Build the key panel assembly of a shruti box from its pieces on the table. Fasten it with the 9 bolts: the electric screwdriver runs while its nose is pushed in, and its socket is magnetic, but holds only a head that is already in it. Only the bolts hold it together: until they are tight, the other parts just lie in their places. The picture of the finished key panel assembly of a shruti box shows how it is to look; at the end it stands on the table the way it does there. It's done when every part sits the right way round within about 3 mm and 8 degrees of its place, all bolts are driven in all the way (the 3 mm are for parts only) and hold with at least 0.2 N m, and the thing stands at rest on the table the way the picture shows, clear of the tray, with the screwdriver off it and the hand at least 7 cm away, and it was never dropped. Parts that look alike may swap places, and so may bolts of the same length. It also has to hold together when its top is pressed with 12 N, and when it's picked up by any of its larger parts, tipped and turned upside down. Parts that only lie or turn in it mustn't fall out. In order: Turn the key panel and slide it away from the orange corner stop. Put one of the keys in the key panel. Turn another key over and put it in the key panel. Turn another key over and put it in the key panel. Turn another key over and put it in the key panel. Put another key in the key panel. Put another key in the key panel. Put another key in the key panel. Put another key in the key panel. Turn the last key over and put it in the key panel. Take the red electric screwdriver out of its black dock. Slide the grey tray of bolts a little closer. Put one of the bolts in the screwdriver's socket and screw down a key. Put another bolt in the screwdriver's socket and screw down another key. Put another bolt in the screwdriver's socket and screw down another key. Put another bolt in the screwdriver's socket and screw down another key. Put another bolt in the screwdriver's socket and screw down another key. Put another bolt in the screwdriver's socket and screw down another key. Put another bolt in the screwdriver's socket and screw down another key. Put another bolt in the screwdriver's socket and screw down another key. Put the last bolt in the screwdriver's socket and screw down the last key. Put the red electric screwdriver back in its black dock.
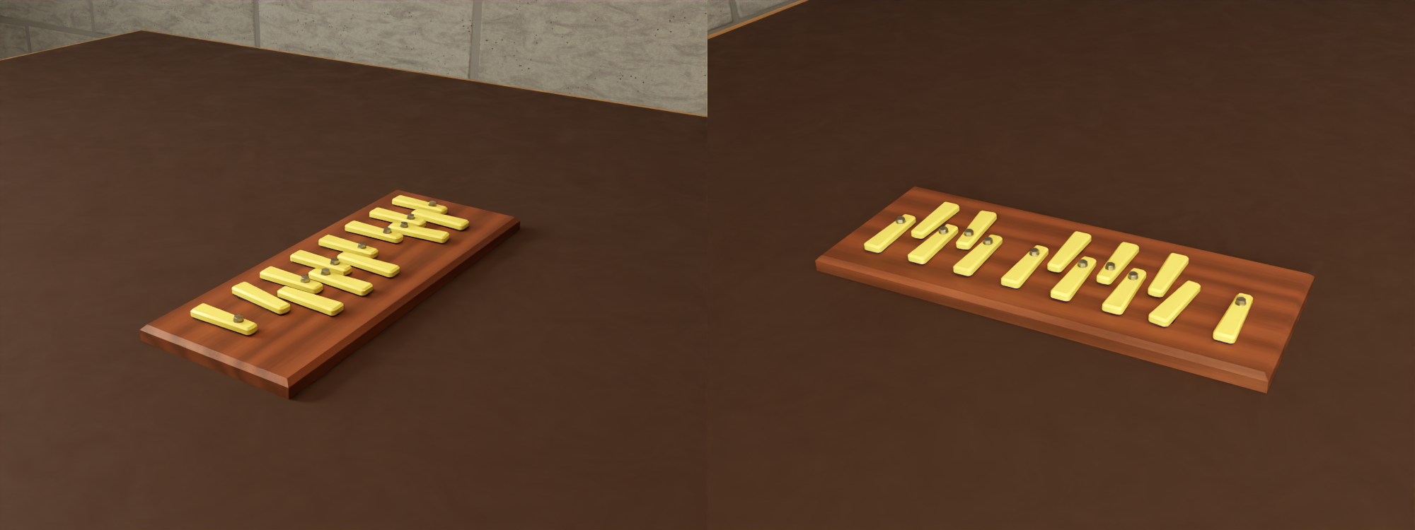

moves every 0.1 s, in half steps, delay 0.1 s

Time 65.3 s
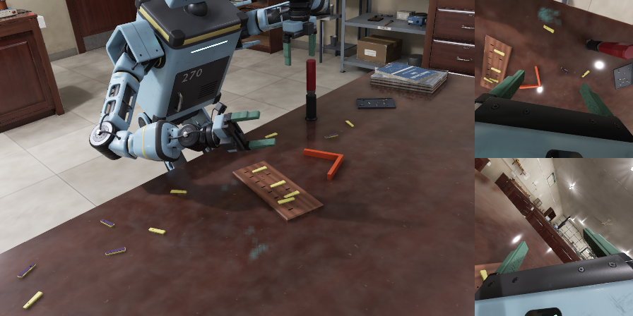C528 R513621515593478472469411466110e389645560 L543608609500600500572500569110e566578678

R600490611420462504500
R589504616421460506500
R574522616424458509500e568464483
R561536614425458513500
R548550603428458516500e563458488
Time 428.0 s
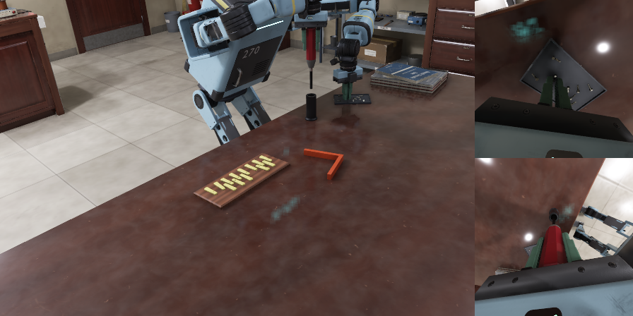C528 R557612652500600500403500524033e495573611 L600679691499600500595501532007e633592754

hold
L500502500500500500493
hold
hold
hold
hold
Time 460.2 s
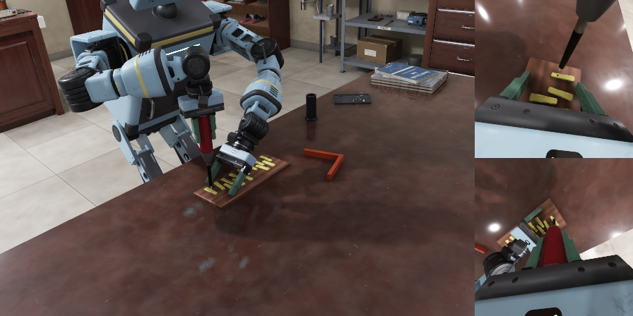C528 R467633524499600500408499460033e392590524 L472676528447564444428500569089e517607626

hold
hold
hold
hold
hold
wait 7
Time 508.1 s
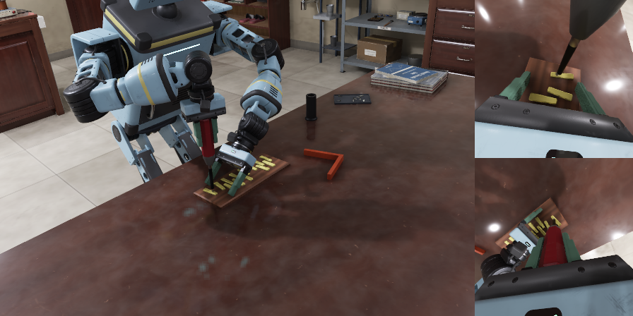C528 R468636525499600500408499460033e393597525 L471676528447563444427500569089e517608626

R482498503
R481498505e481494497
R481498505
R481498505
R485502504
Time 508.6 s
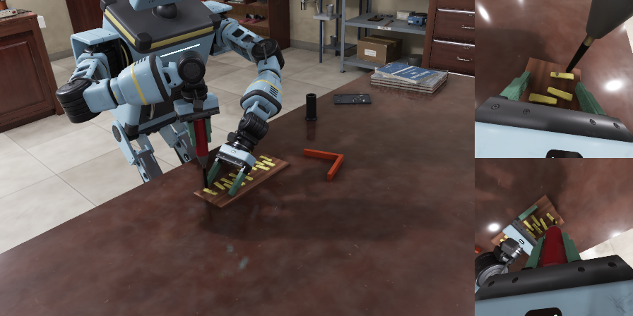C528 R463636527499600500408499460033e388597524 L471676528447563444427500569089e517608626

R488506503
R492508502
R496508501
R500508500
R502506499
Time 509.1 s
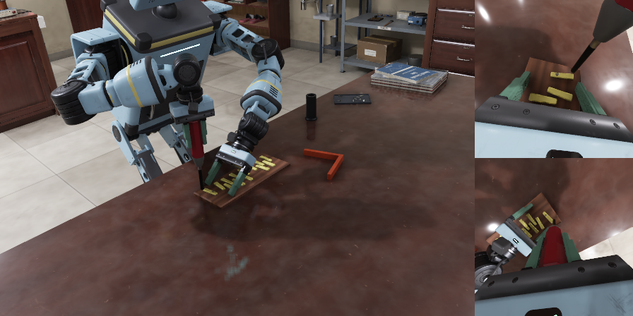C528 R460638527499600500408499460033e385598524 L471676528447563444427500569089e517608626

R502504499
R500502500
R501500502
R502498501
R505498503
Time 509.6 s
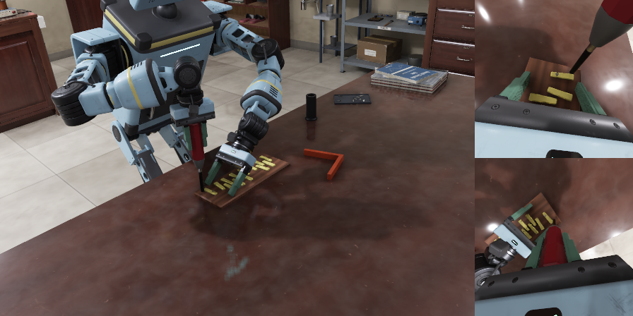C528 R460639527499600500408499460033e385599524 L471676528447563444427500569089e517608626

hold
R503498503
hold
R502494501
R500492500
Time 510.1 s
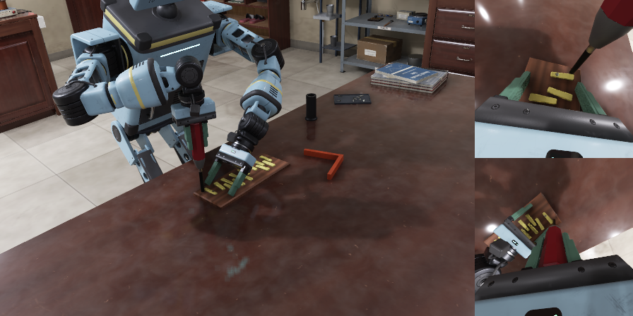C528 R461640528498600499408498460033e386598524 L471676528447563444427500569089e517608626

R500488500
R502484499
R507486496
R516488491
R524490489
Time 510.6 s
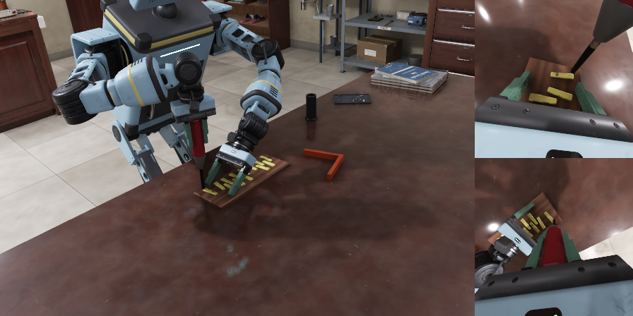C528 R461637528499600500408499460033e387598524 L471676528447563444427500569089e517608626

R528494490
R526498491
R521498492
R511498495
R504498499
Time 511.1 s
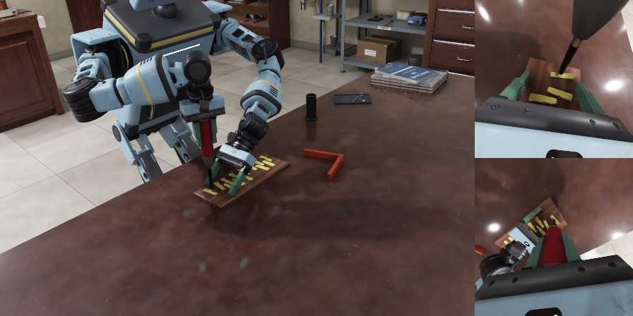C528 R468636525499600500408499460033e393597525 L471676528447563444427500569089e517608626

hold
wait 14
R500496500
hold
R498498501
R494498502
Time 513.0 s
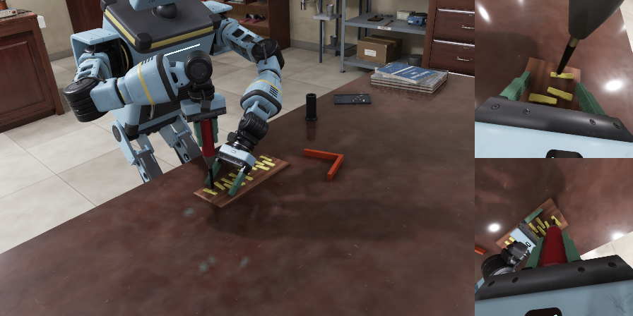C528 R468636525499600500408499460033e394597525 L471676528447563444427500569089e517608626

R490500503
R485500504
R481500505
R481498505
R481498507
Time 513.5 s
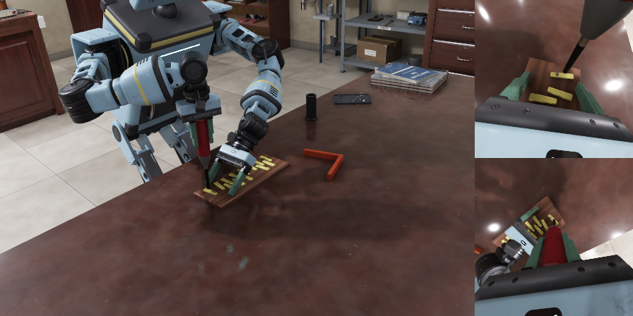C528 R465636526499600500408499460033e390597524 L471676528447563444427500569089e517608626

R481498507
R483500505
R488504503
R494508502
R498508501
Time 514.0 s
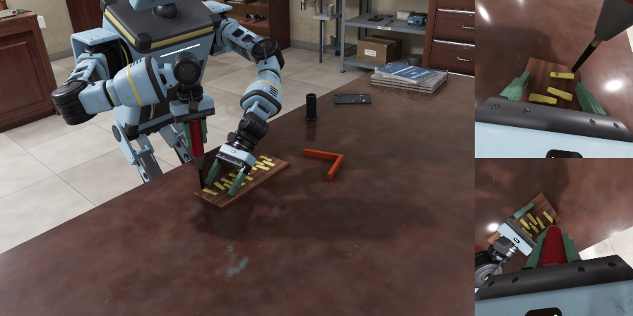C528 R460637528499600500408499460033e386598524 L471676528447563444427500569089e517608626

R499508498
R499506498
R499504498
R500502500
R502500501
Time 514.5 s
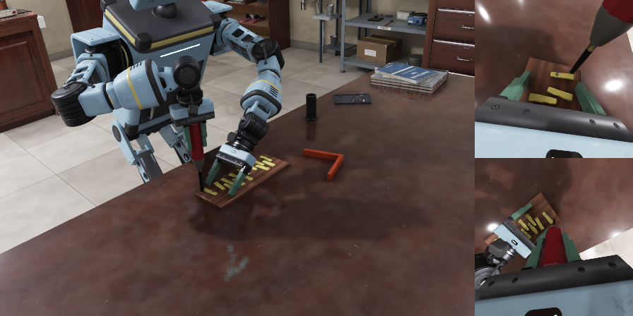C528 R460639527499600500408499460033e385599524 L471676528447563444427500569089e517608626

hold
R505498503
R505498505
hold
R502496501
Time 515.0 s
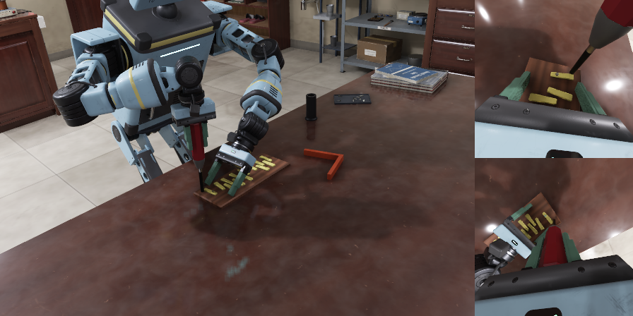C528 R461640528498600499408498460033e386599524 L471676528447563444427500569089e517608626

hold
R502494499
R502488499
R502482499
R508482498
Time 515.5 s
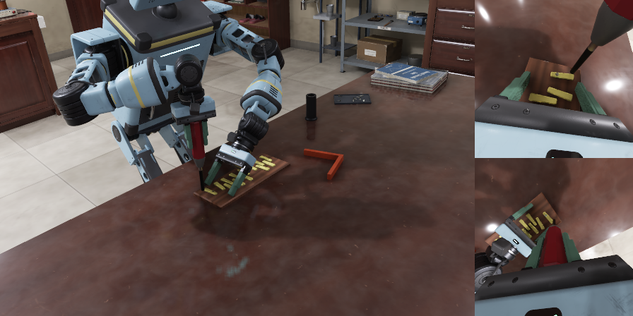C528 R461638528499600500408499460033e386598524 L471676528447563444427500569089e517608626

R515486494
R523492492
R526496491
R526496491
R521496492
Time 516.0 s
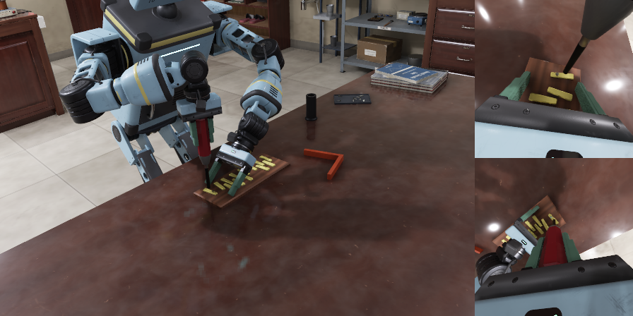C528 R466636526499600500408499460033e391597524 L471676528447563444427500569089e517608626

R513496494
hold
hold
hold
hold
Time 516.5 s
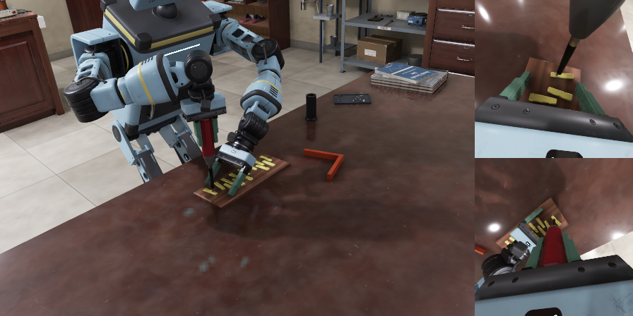C528 R468636525499600500408499460033e394597525 L471676528447563444427500569089e517608626

hold
hold
hold
hold
hold
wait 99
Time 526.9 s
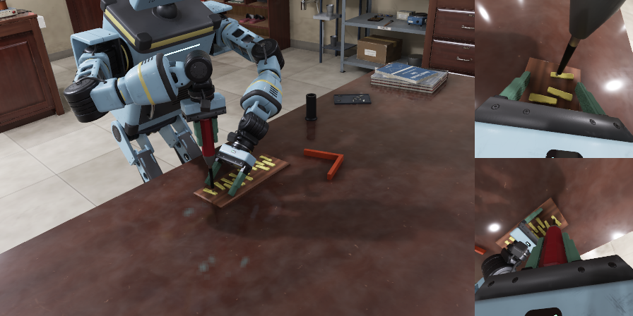C528 R468636525499600500408499460033e394597525 L471676528447563444427500569089e517608626

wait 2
R496498499
R490500501
R484500502
R478500504
R474500505
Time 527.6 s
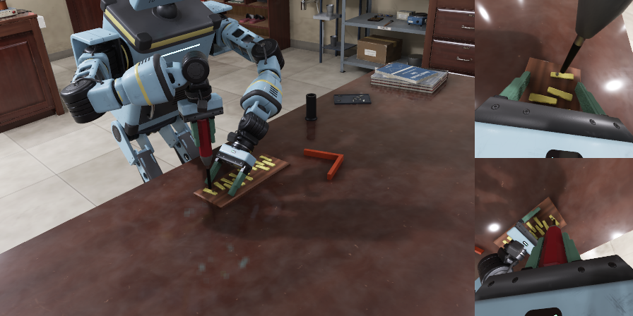C528 R466636525499600500408499460033e392597524 L471676528447563444427500569089e517608626

R476502505
R480502503e479496498
R486504502
R491506498
R496508499
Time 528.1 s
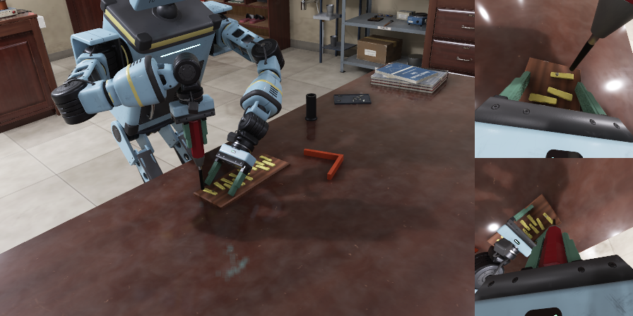C528 R460637526499600500408499460033e386597524 L471676528447563444427500569089e517608626

R498508501
R500506500
R502504499
hold
hold
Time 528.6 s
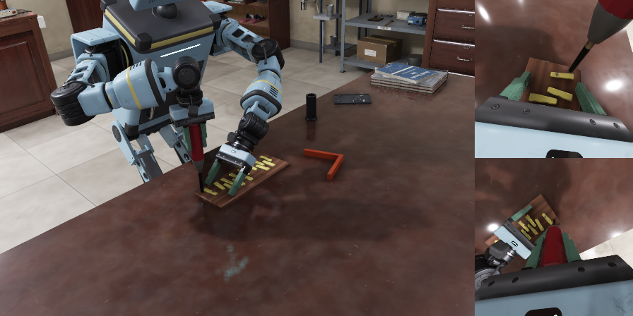C528 R460639526499600500408499460033e385598524 L471676528447563444427500569089e517608626

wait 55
R501498502
R503498503
R505500505
R505500505
R503498503
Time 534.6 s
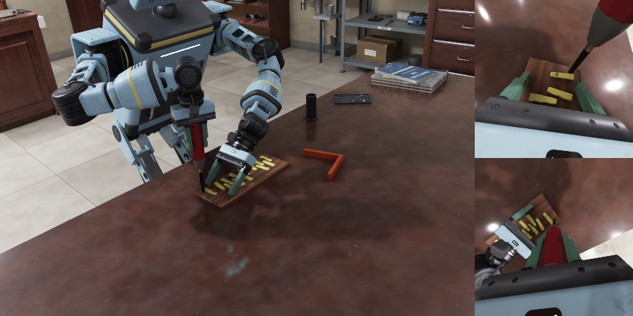C528 R461640527499600500408499460033e386599524 L471676528447563444427500569089e517608626

R503496503
hold
hold
hold
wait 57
R501500502
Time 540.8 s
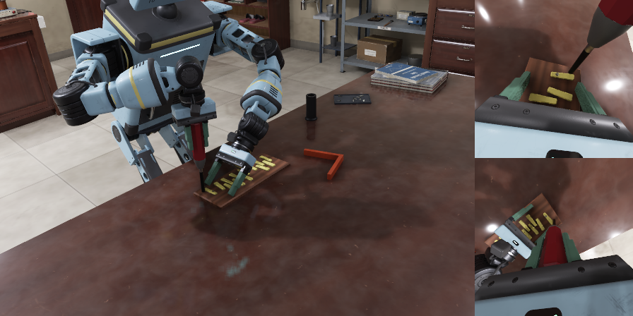C528 R461639527498600499408498460033e386598524 L471676528447563444427500569089e517608626

R502500501
R504500499
R505498496
R507498496
R509498495
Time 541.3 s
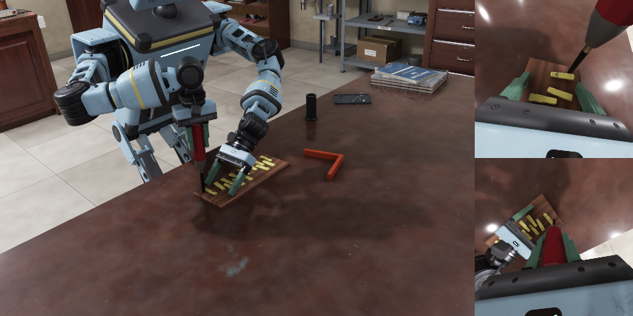C528 R462640527498600499408498460033e387599524 L471676528447563444427500569089e517608626

R510498493
R509498493
R507498496
R505498496
hold
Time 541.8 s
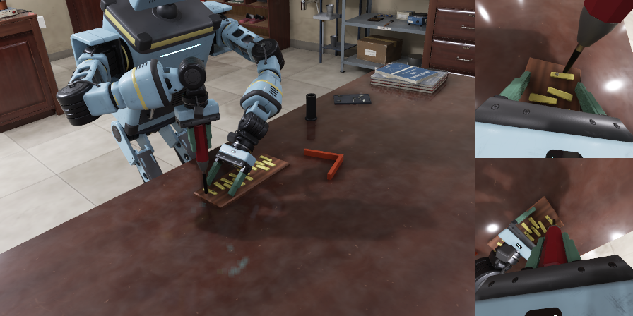C528 R464640525498600499408498460033e389599524 L471676528447563444427500569089e517608626

hold
hold
hold
hold
hold
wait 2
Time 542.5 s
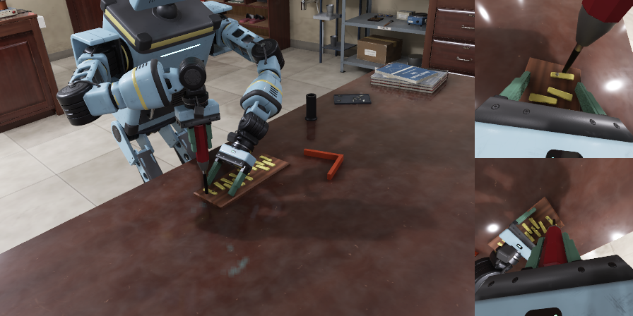C528 R464640525499600499408499460033e389599524 L471676528447563444427500569089e517608626

hold
hold
hold
hold
hold
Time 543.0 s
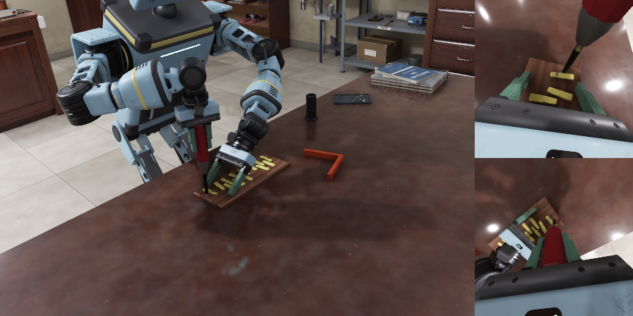C528 R464640525499600499408499460033e389599524 L471676528447563444427500569089e517608626

hold
hold
hold
hold
hold
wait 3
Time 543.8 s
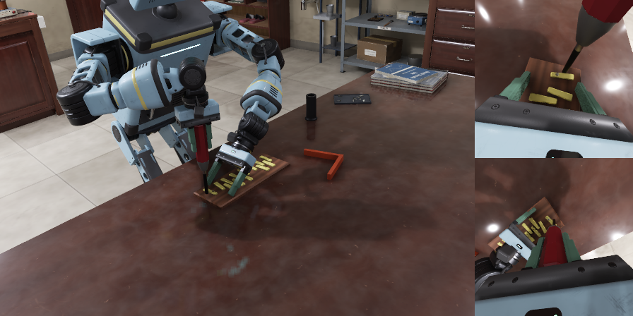C528 R464640525499600499408499460033e389599524 L471676528447563444427500569089e517608626

hold
hold
hold
hold
hold
hold
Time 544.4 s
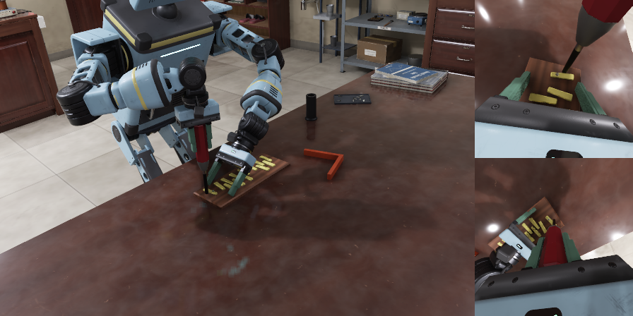C528 R464640525499600499408499460033e389599524 L471676528447563444427500569089e517608626

hold
hold
hold
hold
hold
hold
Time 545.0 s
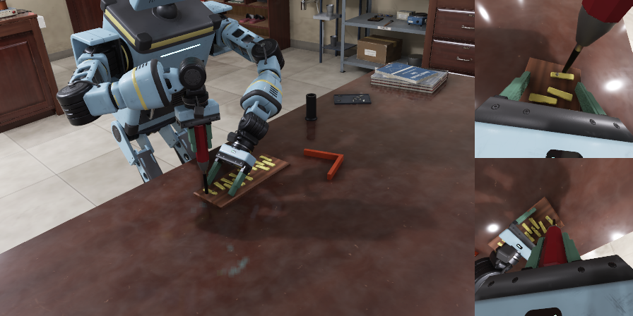C528 R464640525499600499408499460033e389599524 L471676528447563444427500569089e517608626

hold
hold
hold
hold
hold
hold
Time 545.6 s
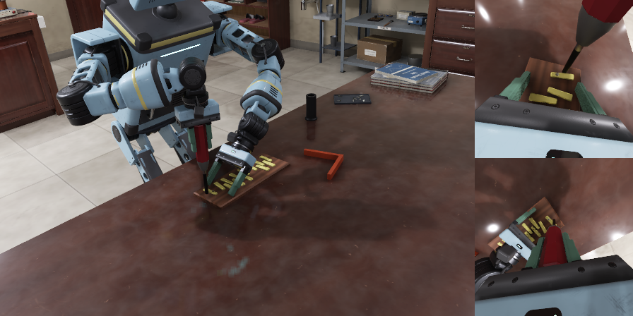C528 R464640525499600499408499460033e389599524 L471676528447563444427500569089e517608626

hold
hold
hold
hold
hold
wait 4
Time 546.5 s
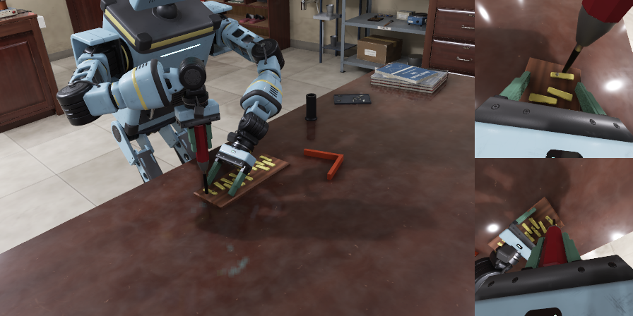C528 R464640525499600499408499460033e389599524 L471676528447563444427500569089e517608626

hold
hold
hold
hold
hold
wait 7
